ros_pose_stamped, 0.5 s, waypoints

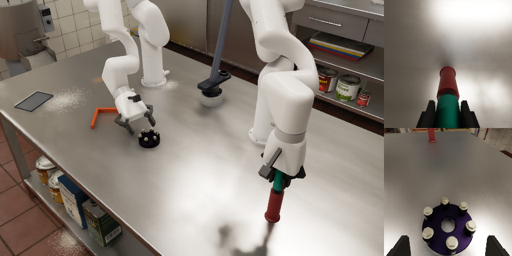R 390 -25 43, 13 85 -51, 99 -16 0, 89. L 389 576 170, 0 -1 -100, 1 -100 1, 32. Camera 1080 887 861, -59 -55 -59, -68 73 0
right_pose: {position: {x: 0.3898, y: -0.0255, z: 0.0430}, orientation: {x: -0.662, y: -0.564, z: -0.374, w: 0.322}}
right_gripper: {position: 0.0886}
left_pose: {position: {x: 0.3886, y: 0.5765, z: 0.1700}, orientation: {x: 1.000, y: 0.004, z: 0.001, w: 0.004}}
left_gripper: {position: 0.0324}

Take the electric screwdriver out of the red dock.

right_pose: {position: {x: 0.3919, y: -0.0084, z: 0.0346}, orientation: {x: -0.662, y: -0.564, z: -0.374, w: 0.322}}
left_pose: {position: {x: 0.3877, y: 0.5783, z: 0.1980}, orientation: {x: 1.000, y: 0.004, z: 0.002, w: 0.000}}
left_gripper: {position: 0.0000}
